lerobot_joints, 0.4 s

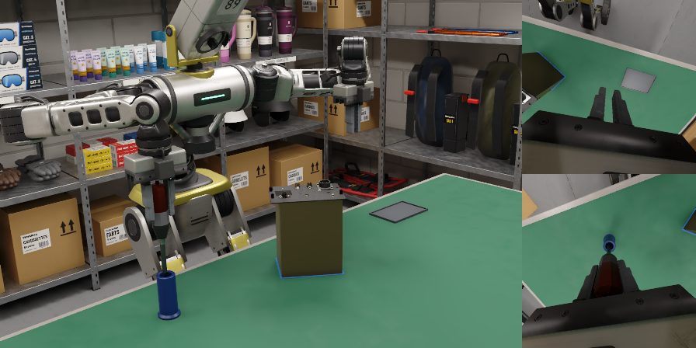R joints 105 74 -95 110 -83 97 -138, 388 -351 991, 0 0 -100, 9 100 0, 33. L joints 72 71 -46 125 -79 115 -126, 329 298 1033, 0 0 -100, 0 100 0, 13. Torso joints 384. Base. Camera 1395 -954 1420, -72 62 -30, 66 75 -4
{"right_j1.pos": 104.9, "right_j2.pos": 74.5, "right_j3.pos": -95.1, "right_j4.pos": 110.5, "right_j5.pos": -83.0, "right_j6.pos": 97.4, "right_j7.pos": -138.4, "right_grip.pos": 30, "left_j1.pos": 71.9, "left_j2.pos": 70.5, "left_j3.pos": -46.2, "left_j4.pos": 124.5, "left_j5.pos": -79.1, "left_j6.pos": 115.1, "left_j7.pos": -125.7, "left_grip.pos": 12, "t1.pos": 383.7, "forward.pos": 0.0, "left.pos": 0.0, "turn_left.pos": 0.0}

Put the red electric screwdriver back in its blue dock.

{"right_j1.pos": 97.9, "right_j2.pos": 75.2, "right_j3.pos": -97.9, "right_j4.pos": 112.1, "right_j5.pos": -88.2, "right_j6.pos": 89.1, "right_j7.pos": -137.9, "right_grip.pos": 21, "left_j1.pos": 71.9, "left_j2.pos": 70.6, "left_j3.pos": -46.2, "left_j4.pos": 124.6, "left_j5.pos": -79.1, "left_j6.pos": 115.1, "left_j7.pos": -125.7, "left_grip.pos": 12, "t1.pos": 383.8, "forward.pos": 0.0, "left.pos": 0.0, "turn_left.pos": 0.0}
